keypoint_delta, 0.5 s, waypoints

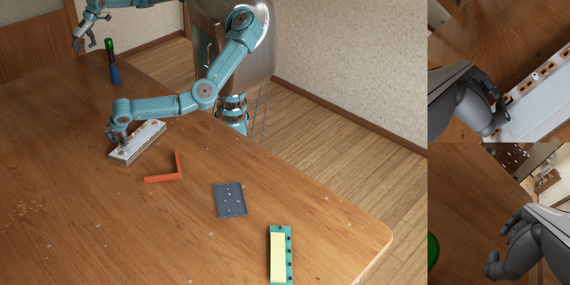R -588 881 1705, 0 100 0, -76 0 -65, 19, tips 17 23 106, 17 70 108, 6 43 74. L -361 1013 1194, 17 99 0, 84 -14 -52, 0, tips 18 -37 106, 19 -57 107, 7 -44 65. Base. Camera 1044, -1 64 77, 100 1 0

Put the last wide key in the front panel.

R500500500503499502496499496t500500500i500500500m500500499 L500502500504499498497500503t499498499i500503499m500500500
